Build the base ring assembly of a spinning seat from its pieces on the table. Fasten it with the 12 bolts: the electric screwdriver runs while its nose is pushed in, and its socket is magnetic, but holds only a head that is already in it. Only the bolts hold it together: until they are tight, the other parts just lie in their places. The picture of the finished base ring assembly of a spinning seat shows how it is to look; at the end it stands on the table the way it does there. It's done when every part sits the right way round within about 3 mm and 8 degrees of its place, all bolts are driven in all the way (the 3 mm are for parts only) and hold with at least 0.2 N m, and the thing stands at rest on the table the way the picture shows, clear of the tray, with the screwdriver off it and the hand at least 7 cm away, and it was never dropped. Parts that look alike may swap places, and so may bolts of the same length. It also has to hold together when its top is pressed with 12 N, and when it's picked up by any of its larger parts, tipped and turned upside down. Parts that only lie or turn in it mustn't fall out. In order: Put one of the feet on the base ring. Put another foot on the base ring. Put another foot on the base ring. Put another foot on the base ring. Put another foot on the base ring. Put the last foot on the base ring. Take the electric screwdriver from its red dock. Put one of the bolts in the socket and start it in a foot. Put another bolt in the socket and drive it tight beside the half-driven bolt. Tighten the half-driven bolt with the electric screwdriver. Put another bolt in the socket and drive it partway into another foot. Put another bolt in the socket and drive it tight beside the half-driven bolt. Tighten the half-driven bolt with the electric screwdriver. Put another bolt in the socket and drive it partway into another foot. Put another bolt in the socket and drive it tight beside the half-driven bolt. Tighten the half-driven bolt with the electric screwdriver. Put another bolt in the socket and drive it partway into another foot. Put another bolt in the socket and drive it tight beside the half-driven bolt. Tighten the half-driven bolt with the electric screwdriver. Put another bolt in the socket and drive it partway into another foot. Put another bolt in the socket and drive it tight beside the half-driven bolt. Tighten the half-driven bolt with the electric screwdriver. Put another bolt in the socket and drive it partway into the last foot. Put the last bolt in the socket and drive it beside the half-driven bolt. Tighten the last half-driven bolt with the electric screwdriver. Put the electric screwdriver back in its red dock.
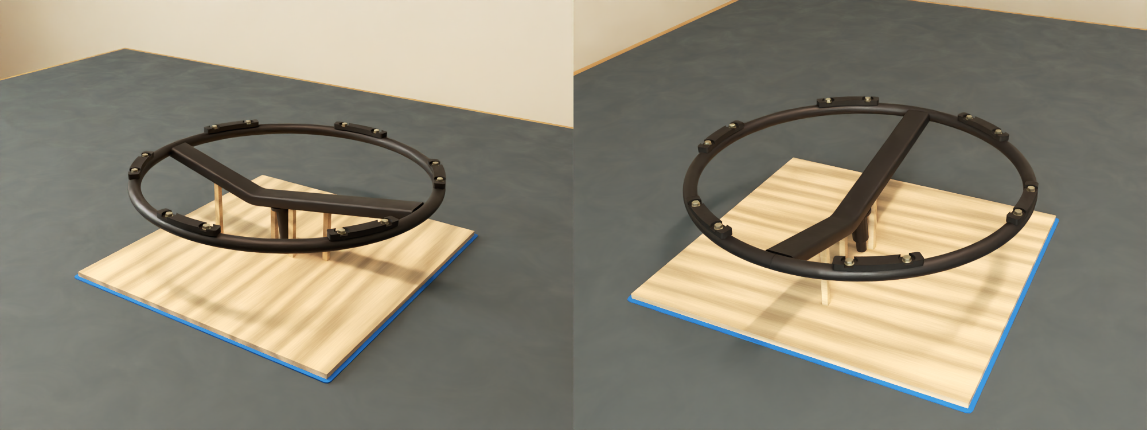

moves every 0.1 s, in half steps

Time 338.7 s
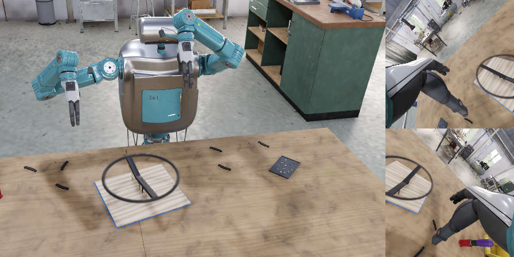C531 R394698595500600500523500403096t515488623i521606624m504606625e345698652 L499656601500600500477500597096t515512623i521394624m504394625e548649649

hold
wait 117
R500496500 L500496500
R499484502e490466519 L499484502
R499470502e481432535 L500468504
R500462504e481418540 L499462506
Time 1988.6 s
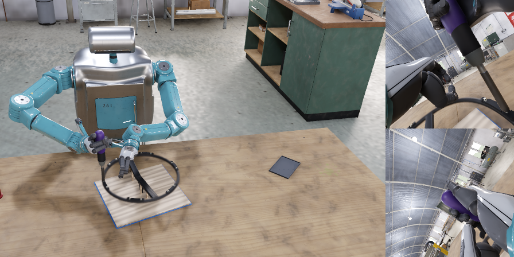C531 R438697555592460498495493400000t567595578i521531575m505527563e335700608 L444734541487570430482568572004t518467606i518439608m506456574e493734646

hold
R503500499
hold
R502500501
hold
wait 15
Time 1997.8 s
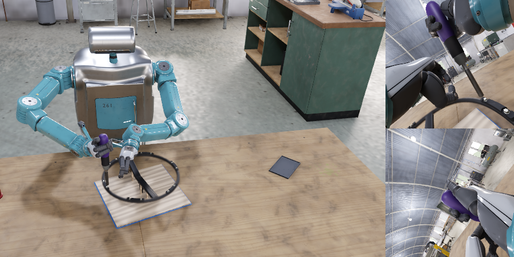C531 R443695546591459498495494400000t567595578i521531575m505527563e344701606 L444734541487570430482568572004t518467606i518439608m506456574e493734646

hold
R500498500
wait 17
R498500499
R498506499
R497510496
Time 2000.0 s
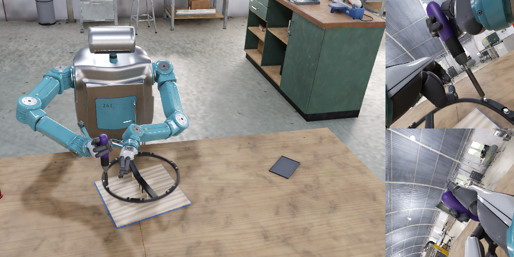C531 R443695545592460498495494400000t567595578i521531575m505527563e343701606 L444734541487570430482568572004t518467606i518439608m506456574e493734646

R499508497
R500506500
R499504502
R498504499500500500500
R498506499
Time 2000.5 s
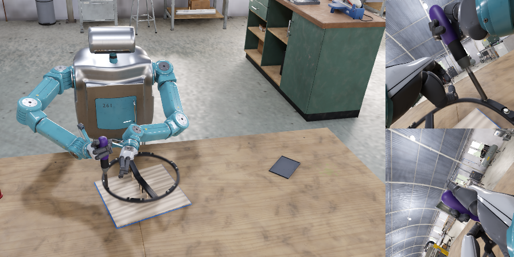C531 R443697545591459498495494400000t567595578i521531575m505527563e344702606 L444734541487570430482568572004t518467606i518439608m506456574e493734646

R500508500500500500500
R500510500500500500500
R500508500
R500510500
Re505500498
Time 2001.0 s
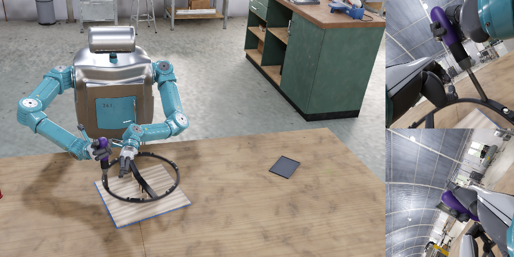C531 R443698545591459498495494400000t567595578i521531575m505527563e344703606 L444734541487570430482568572004t518467606i518439608m506456574e493734646

R502508501
R502508501
R500510500
hold
hold
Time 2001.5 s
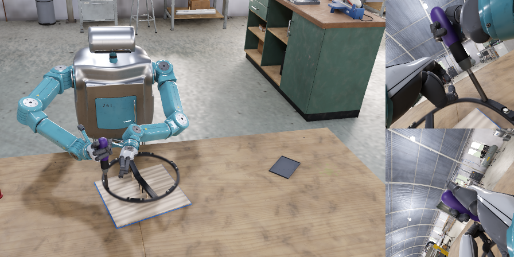C531 R443698545591459498495494400000t567595578i521531575m505527563e344702606 L444734541487570430482568572004t518467606i518439608m506456574e493734647

hold
R501510498
hold
hold
R500510500
